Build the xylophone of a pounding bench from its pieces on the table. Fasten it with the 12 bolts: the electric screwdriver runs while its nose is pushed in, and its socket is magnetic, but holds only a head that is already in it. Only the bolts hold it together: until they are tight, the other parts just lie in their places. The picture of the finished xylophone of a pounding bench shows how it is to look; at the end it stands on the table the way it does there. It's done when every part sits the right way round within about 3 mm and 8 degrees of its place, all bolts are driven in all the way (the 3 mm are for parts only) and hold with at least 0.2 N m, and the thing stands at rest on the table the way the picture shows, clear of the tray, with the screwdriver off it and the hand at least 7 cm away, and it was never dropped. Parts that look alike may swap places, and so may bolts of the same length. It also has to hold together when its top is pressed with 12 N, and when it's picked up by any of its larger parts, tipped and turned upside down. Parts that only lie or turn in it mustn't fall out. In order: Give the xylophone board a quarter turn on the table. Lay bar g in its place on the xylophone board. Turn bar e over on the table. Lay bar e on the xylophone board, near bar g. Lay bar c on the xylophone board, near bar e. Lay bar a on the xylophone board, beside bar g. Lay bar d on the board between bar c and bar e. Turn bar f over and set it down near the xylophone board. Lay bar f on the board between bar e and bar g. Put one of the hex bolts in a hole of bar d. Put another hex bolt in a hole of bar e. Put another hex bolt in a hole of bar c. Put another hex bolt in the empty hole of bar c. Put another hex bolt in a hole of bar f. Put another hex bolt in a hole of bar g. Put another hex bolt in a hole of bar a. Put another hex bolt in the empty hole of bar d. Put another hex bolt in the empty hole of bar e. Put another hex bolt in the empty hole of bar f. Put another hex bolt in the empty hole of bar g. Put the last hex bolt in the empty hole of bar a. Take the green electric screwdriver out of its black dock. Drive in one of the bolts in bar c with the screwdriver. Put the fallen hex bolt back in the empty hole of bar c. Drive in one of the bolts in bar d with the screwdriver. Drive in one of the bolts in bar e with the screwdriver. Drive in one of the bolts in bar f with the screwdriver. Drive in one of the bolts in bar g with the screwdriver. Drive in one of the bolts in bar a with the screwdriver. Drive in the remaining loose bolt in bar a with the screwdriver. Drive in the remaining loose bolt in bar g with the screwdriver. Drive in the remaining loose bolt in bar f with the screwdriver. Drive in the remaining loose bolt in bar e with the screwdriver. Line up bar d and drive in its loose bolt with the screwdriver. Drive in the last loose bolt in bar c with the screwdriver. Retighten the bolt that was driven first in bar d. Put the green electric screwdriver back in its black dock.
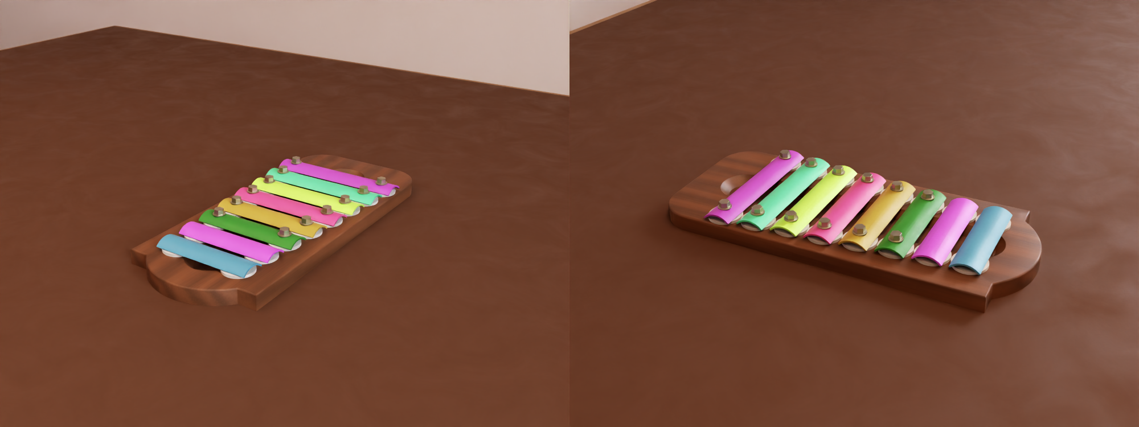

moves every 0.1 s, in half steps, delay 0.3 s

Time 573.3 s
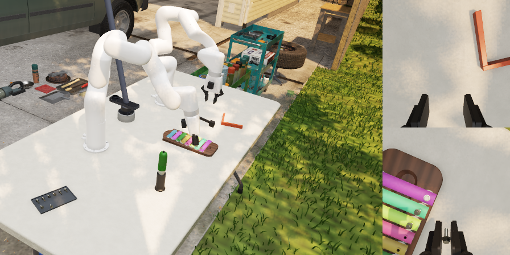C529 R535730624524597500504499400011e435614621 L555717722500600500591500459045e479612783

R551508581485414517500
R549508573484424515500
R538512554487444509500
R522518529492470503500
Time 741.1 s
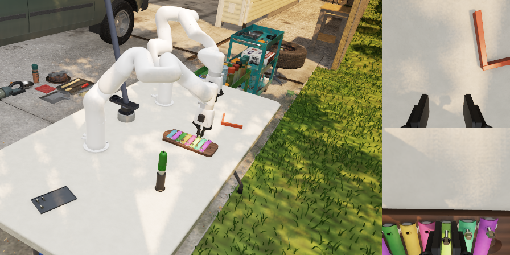C529 R541741660492599490591503458010e463632619 L555717722500600500591500459045e479612783

R500504500
R500504500
hold
hold
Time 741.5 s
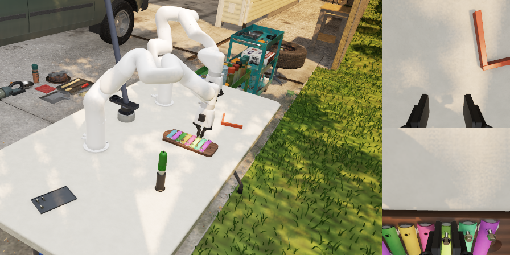C529 R541742660490598484591503458010e465634621 L555717722500600500591500459045e479612783

hold
hold
hold
R500500500500500500514
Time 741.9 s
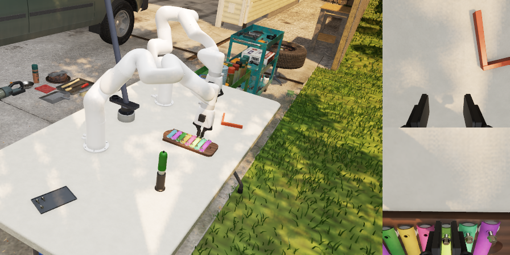C529 R542742660490598484591503458010e465635622 L555717722500600500591500459045e479612783

R500500500500500500504
R500496500
R500486500
R500476500
R500476500
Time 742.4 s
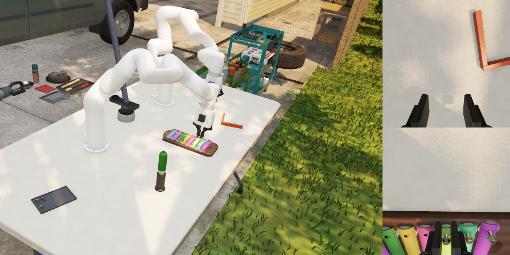C529 R542742660490598484591502458010e465635622 L555717722500600500591500459045e479612783

R500482500
R500490500
hold
hold
